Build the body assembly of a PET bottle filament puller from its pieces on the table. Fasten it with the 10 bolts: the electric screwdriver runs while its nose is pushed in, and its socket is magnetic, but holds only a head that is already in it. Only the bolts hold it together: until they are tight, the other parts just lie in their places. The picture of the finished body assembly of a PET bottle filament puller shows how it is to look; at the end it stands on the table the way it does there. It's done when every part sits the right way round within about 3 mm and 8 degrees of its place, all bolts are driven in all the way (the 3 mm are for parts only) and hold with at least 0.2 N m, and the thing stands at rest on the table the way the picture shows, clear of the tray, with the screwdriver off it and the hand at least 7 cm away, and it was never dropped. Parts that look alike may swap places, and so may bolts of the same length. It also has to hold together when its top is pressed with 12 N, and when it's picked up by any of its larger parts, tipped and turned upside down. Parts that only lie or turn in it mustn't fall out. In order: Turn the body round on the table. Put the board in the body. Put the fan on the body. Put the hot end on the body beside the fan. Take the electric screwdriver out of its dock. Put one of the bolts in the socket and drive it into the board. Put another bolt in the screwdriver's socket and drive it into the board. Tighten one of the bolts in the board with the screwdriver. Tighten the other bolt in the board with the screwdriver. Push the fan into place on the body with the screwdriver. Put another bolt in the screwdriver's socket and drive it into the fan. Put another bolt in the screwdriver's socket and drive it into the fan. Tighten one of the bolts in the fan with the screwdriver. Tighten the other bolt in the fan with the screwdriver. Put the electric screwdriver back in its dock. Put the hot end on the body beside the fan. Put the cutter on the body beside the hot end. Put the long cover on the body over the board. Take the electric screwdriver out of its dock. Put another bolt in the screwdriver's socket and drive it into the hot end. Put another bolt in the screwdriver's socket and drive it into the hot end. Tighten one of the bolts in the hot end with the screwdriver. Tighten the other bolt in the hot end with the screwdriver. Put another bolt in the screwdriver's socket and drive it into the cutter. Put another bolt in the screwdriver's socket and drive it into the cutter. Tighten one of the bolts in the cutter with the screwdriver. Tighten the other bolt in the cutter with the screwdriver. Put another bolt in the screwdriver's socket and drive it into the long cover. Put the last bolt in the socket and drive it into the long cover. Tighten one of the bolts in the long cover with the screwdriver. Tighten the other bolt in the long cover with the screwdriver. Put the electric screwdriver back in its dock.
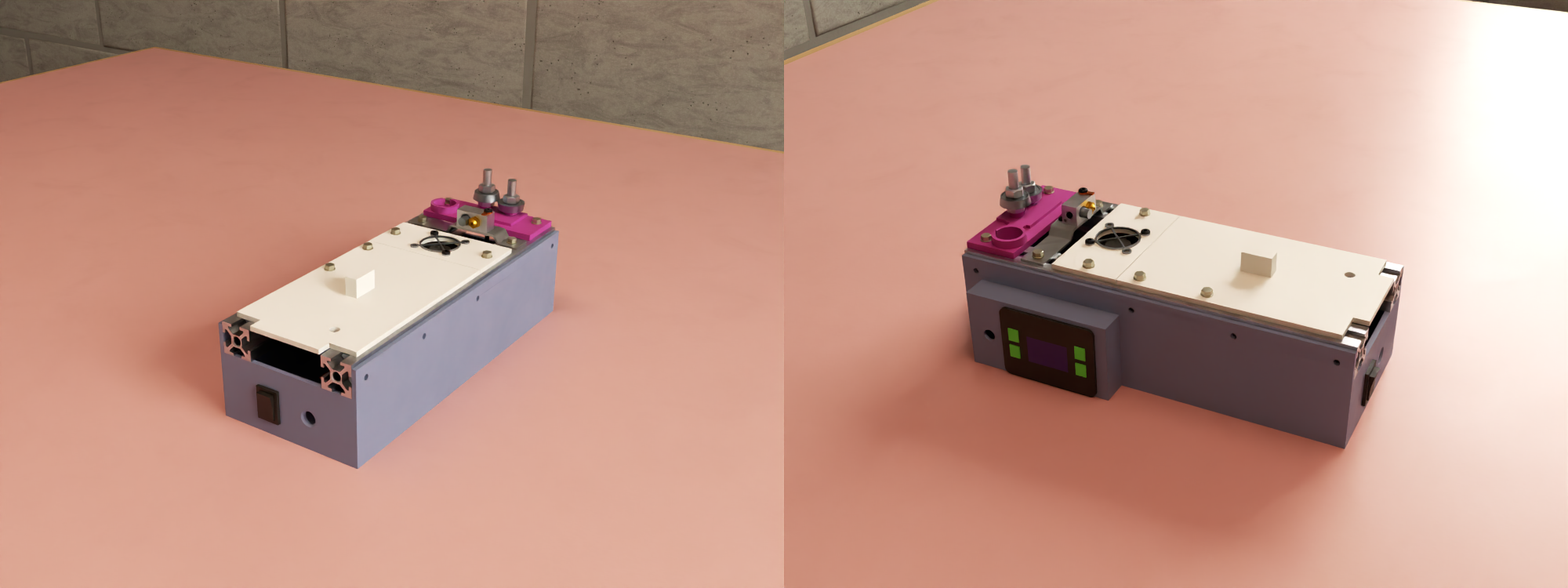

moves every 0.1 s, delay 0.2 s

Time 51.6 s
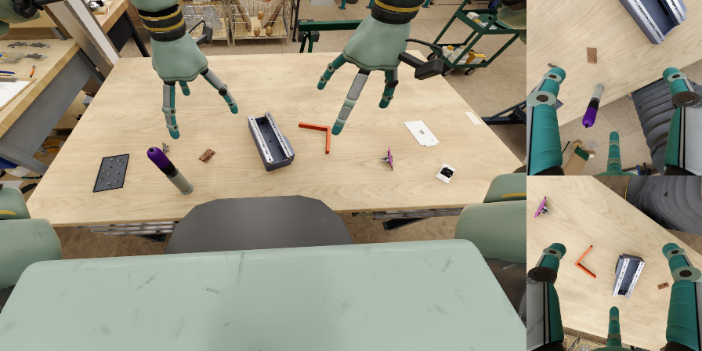C561 R545562335500600500400500494142t500418647i571541647m429541647e608526315 L461568336500600500600500506142t500582647i571459647m429459647e397519309

R500499499 L500499499
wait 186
L499499498
L492497498
L482494497
L468491497
L458490496
L454489496
L456488495
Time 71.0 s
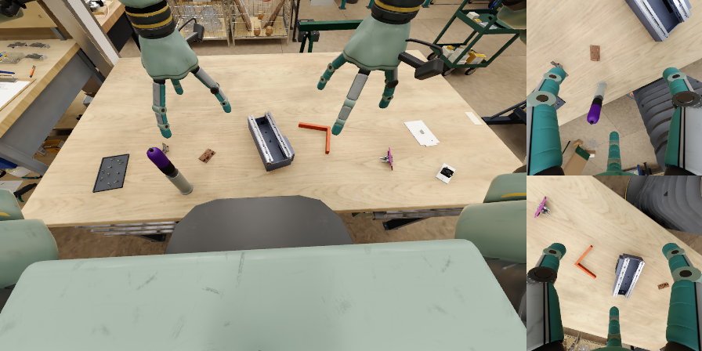C561 R545562335500600500400500494142t500418647i571541647m429541647e608526315 L454566336500600500600500506142t500582647i571459647m429459647e390518303

L464490496
L473492497
L485495498
L493497499
hold
